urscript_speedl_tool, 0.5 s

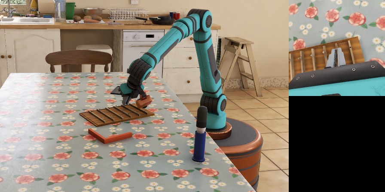R -73 594 1792, -30 84 46, 83 -1 56, 6. Base. Camera 1395, 1 30 95, 100 -3 0

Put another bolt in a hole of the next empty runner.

speedl(in_tool([-0.008, -0.001, 0.011, 0.00, 0.00, 0.00]), a=5)
rq_move(238)
set_base([0.000, 0.000, 0.000])
